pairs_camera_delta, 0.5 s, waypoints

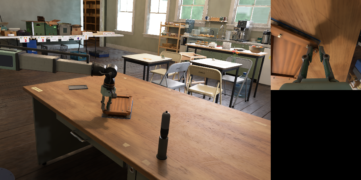R -176 102 1336, -19 90 38, -86 4 -50, 21. Base. Camera 578, 6 -95 -31

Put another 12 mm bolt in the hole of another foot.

position x=+1 y=+0 z=+1 rotation rx=+1.3 ry=+1.2 rz=-3.6 grip=-12
